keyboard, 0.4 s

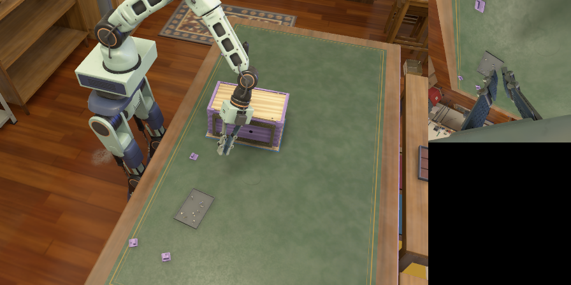R 30 1053 837, -27 91 -33, 90 36 26, 13. Base. Camera 2000, 0 77 64, 100 1 0

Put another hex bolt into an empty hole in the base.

> a26 f19 s43 i1 e25 l10
